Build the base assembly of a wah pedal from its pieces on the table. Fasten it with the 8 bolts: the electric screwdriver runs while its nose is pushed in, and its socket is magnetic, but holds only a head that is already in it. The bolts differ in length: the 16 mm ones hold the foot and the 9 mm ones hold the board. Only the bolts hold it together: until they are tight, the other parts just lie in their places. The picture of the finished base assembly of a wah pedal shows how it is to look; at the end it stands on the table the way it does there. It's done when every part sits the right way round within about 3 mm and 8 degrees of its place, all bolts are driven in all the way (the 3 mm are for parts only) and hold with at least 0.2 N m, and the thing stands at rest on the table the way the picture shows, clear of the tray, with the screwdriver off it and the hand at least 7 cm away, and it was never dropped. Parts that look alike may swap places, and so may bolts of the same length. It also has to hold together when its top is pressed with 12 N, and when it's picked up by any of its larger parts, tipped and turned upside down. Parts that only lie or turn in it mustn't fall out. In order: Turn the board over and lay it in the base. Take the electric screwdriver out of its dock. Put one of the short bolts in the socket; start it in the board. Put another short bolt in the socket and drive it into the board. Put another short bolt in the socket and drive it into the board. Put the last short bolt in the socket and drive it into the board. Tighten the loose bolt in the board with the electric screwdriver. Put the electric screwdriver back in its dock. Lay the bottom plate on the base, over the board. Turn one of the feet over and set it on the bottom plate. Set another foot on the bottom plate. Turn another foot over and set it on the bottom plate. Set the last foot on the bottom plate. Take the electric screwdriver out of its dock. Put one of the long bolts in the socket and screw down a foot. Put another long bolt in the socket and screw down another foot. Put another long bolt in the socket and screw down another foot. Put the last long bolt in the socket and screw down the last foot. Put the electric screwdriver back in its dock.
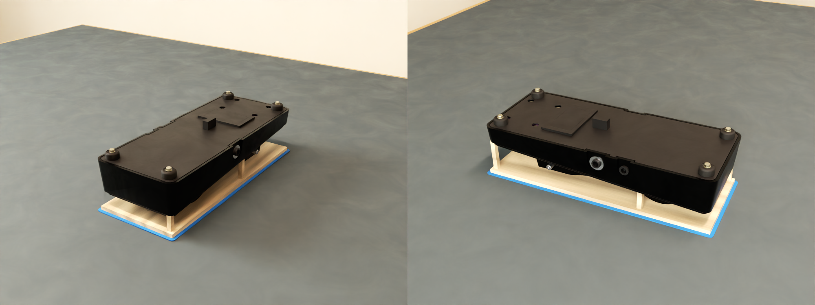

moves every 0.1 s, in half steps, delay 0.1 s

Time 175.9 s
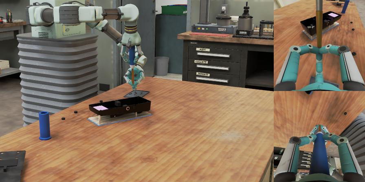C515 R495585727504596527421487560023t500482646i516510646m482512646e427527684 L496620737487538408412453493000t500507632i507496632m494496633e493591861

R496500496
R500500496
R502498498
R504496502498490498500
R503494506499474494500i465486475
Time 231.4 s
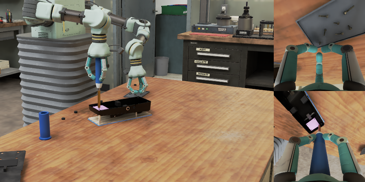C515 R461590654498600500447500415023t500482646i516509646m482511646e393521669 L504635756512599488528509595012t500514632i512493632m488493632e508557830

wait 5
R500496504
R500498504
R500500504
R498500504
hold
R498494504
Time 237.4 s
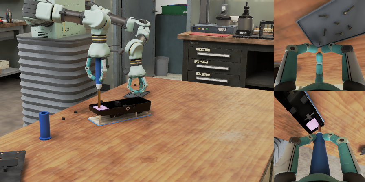C515 R461591654498600500447500415023t500482646i516509646m482511646e393521669 L504635756512599488528509596012t500514632i512493632m488493632e508557830

hold
Ri467482474
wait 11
R498496504
R498498504
hold
R500500504
hold
R500498502
R498498502t500523487m532482477
hold
hold
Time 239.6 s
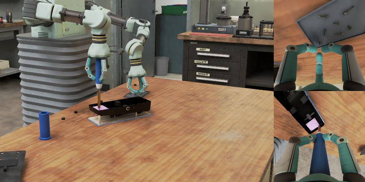C515 R461591654498600500447500415023t500482646i516509646m482511646e393521669 L504635756512599488528509596012t500514632i512493632m488493632e508557830

R498496504
hold
hold
hold
hold
hold
hold
hold
hold
hold
hold
hold
hold
hold
hold
hold
hold
hold
hold
hold
hold
hold
hold
hold
hold
hold
hold
hold
hold
Rm532483477
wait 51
R498492504
R498490504
R499490506
R499492508
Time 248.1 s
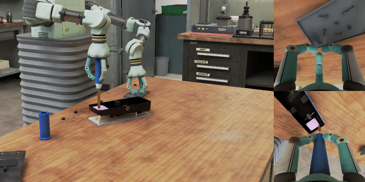C515 R460591654498600500447500415023t500482646i516509646m482511646e392521669 L504635756512599488528509596012t500514632i512493632m488493632e508557830

hold
R499494508
hold
hold
R500496504
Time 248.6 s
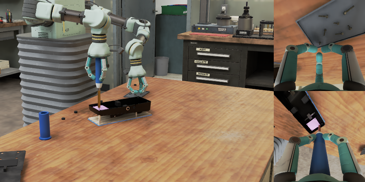C515 R461590655498600500447500415023t500482646i516509646m482511646e392521669 L504635756512599488528509596012t500514632i512493632m488493632e508557830

hold
hold
hold
hold
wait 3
R500496504
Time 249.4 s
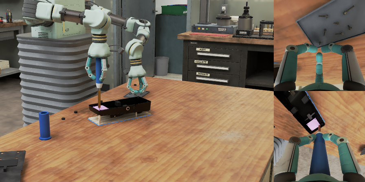C515 R461591655498600500447500415023t500482646i516509646m482511646e393521669 L504635756512599488528509596012t500514632i512493632m488493632e508557830

R500498504
hold
R498500504
hold
R498498504
R498494504
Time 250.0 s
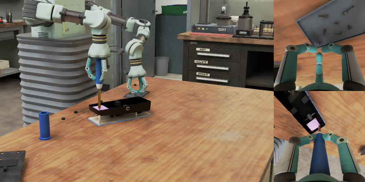C515 R461591655498600500447500415023t500482646i516509646m482511646e393522669 L504635756512599488528509596012t500514632i512493632m488493632e508557830

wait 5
Rm532482477
hold
hold
hold
hold
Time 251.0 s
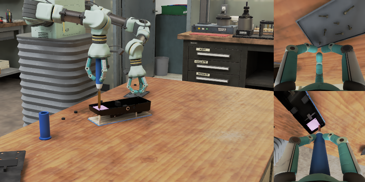C515 R461591655498600500447500415023t500482646i516509646m482511646e393521669 L504635756512599488528509596012t500514632i512493632m488493632e508557830

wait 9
Ri467481474
hold
Rm532483477
hold
hold
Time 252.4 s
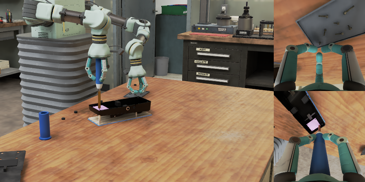C515 R461591655498600500447500415023t500482646i516509646m482511646e393521669 L504635756512599488528509596012t500514632i512493632m488493632e508557830

hold
Ri467482474
hold
hold
hold
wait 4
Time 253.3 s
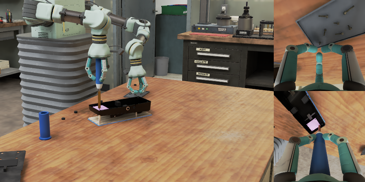C515 R461591655498600500447500415023t500482646i516509646m482511646e393521669 L504635756512599488528509596012t500514632i512493632m488493632e508557830

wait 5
Rm532482477
hold
hold
hold
hold
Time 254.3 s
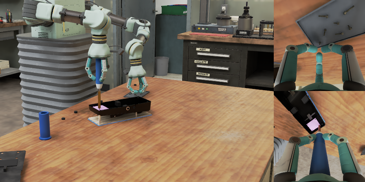C515 R461591655498600500447500415023t500482646i516509646m482511646e393521669 L504635756512599488528509596012t500514632i512493632m488493632e508557830

hold
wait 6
R500496502
R498496500
hold
R498498500
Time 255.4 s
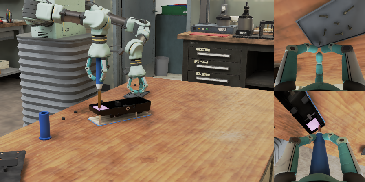C515 R461591655498600500447500415023t500482646i516509646m482511646e393522669 L504635756512599488528509596012t500514632i512493632m488493632e508557830

R498498500
R498498498
R496496498
Rm532483477
R498496500
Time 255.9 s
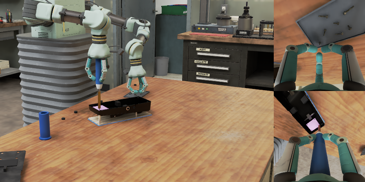C515 R461592654498600501447500415023t500482646i516509646m482511646e393522669 L504635756512599488528509596012t500514632i512493632m488493632e508557830

hold
R500494502
hold
R502496504
R499498506
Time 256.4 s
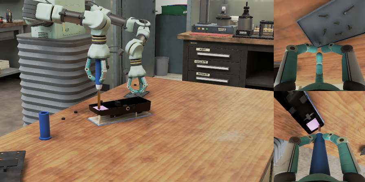C515 R461592654498600500447500415023t500482646i516509646m482511646e393522669 L504635756512599488528509595012t500514632i512493632m488493632e508557830

R499498508
R496496506
R494496505
R494496501
R496496500
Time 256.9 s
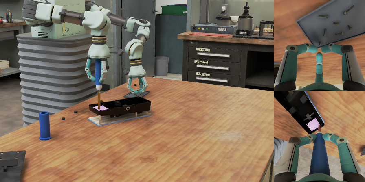C515 R460592654499600500447499415023t500482646i516509646m482511646e392522669 L504635756512599488528509596012t500514632i512493632m488493632e508557830

R500496498
hold
R502496502
R502496504498500500500
R499498506
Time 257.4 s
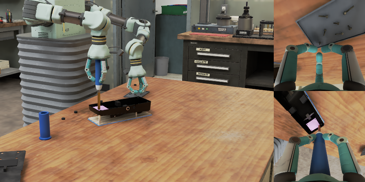C515 R461592654498600501447500415023t500482646i516509646m482511646e393522669 L504635756512599488528509595012t500514632i512493632m488493632e508557830

hold
R498496504
hold
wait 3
Re506514501
hold
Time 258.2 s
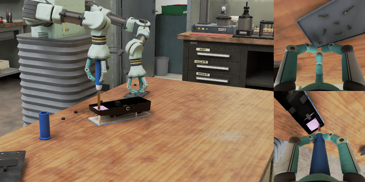C515 R460592654498600500447499415023t500482646i516509646m482511646e393522669 L504635756512599488528509596012t500514632i512493632m488493632e508557830

hold
hold
hold
hold
hold
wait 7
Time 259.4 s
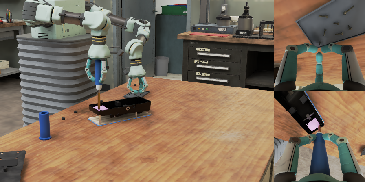C515 R460592654498600500447499415023t500482646i516509646m482511646e392524669 L504635756512599488528509595012t500514632i512493632m488493632e508557830

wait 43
R500498502
R500504504
R500508504
R498514504
R498516502
R498518502
R498516502
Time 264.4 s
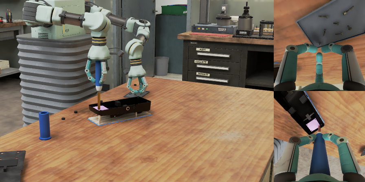C515 R461593654499600500447499415023t500482645i516509646m481511645e393524669 L504635756512599488528509595012t500514632i512493632m488493632e508557830

hold
R498516500
hold
hold
Rt500524486i468482476m531482478
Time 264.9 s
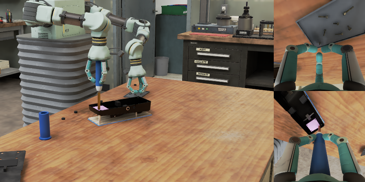C515 R461594654498600500447499415023t500482645i516509646m481511645e393524669 L504635756512599487528509595012t500514632i512493632m488493632e508557830

hold
hold
hold
hold
hold
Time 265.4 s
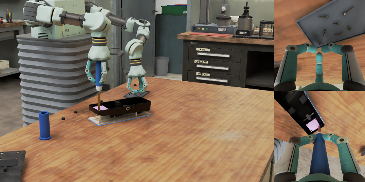C515 R461594654498600500447499415023t500482645i516509646m481511645e393525669 L504635756512599488528509595012t500514632i512493632m488493632e508557830

R498516502
R496514502
R496508502
R496502502
R498498500
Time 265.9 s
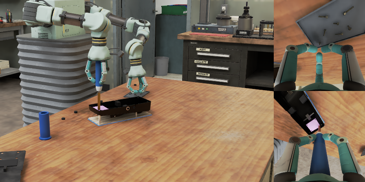C515 R461594654498600500447499415023t500482645i516509646m481511645e393525669 L504635756512599488528509595012t500514632i512493632m488493632e508557830

R498492502
R498492502
hold
hold
hold
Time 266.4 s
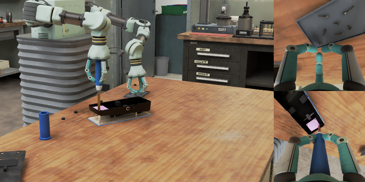C515 R461593654498600500447499415023t500482645i516509646m481510646e393524669 L504635756512599488528509595012t500514632i512493632m488493632e508557830

hold
hold
hold
hold
hold
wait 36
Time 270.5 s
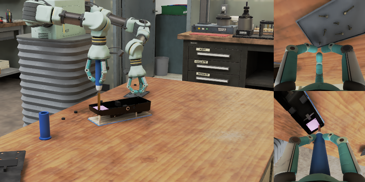C515 R461593654499600500447499415023t500482645i516509646m481510646e393524669 L504635756512599488528509595012t500514632i512493632m488493632e508557830

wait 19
R498496504
R498492504
R498488502
R500484502
R500478504
R500472504t500525485
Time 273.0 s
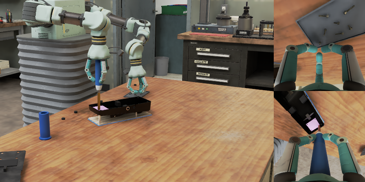C515 R461592654499600500447500415023t500482645i516509646m481510646e392523669 L504635756512599488528509596012t500514632i512493632m488493632e508557830

R498468506
R500466504
R500462502
R500462504
R500464504
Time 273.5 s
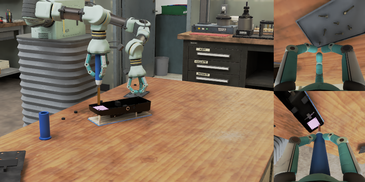C515 R461585654499600500447499415023t500482645i516509646m481510646e392520669 L504635756512599488528509596012t500514632i512493632m488493632e508557831

R498474506
R498486504
hold
hold
hold
hold
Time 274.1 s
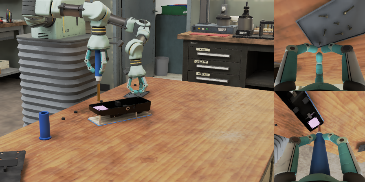C515 R460583654499600500447499415023t500482645i516509646m481510646e392519669 L504635756512599488528509595012t500514632i512493632m488493632e508557830

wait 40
Rt500524486
hold
hold
hold
hold
hold
hold
Rm531483478
hold
hold
hold
hold
hold
hold
hold
hold
hold
hold
hold
hold
hold
hold
hold
hold
hold
hold
hold
L498500504
L498504504
L498510504
L500512502500502500500
L500512502
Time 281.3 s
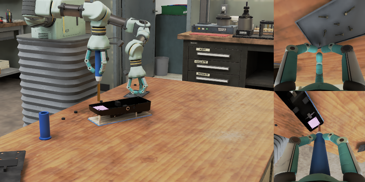C515 R460583654499600500447499415023t500482645i516509646m481511646e392519669 L504637756512599488529509595012t500514632i512493632m488493632e508558830

L500510502
Ri467482475 L500510504
L500508504
L500506504
L500506502
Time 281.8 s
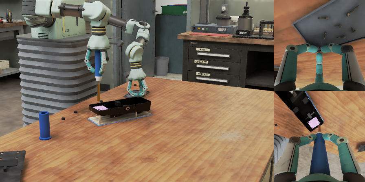C515 R460583654499600500447499415023t500482645i516509646m481511646e392519669 L504640756511599488529509595012t500514632i512493632m488493632e507560830

L498506502
L498506502
L498506502
L498506504
L500496504
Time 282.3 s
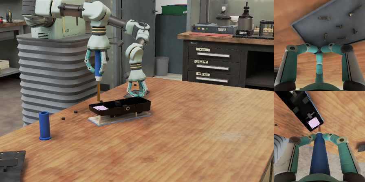C515 R460583654499600500447499415023t500482645i516509646m481511646e392519669 L504641756511599487529509595012t500514632i512493632m488493632e507561830

L500496504i500500501
Lm500500501
hold
hold
hold
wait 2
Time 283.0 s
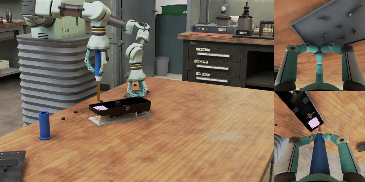C515 R460583654499600500447499415023t500482645i516509646m481511646e392519669 L504641756511599488529509595012t500514632i512493633m488493633e507561830

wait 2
Lt500495500i495503500m504502500
L498498502500500498500
Lt500495500m504502500
Lt500501500i499500499m504503500
Lt500501500m504503500
Lt500499500i499501499m501501499
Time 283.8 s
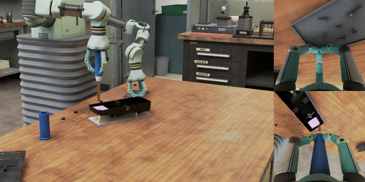C515 R460583654499600500447499415023t500482645i516509646m481511646e392519669 L504641756512599488529508595002t500511633i508495632m493497633e507561830

Rt501524486 Lt500492495i490506493m508505492
Rt501524486 Lt500486490i482510485m515508484
Rt501524486 Lt500484487i479512480m519511480
Rt501524486 Lt500487490i483510484m516509485
Rt501524486 Lt500490493i486509488m514507488
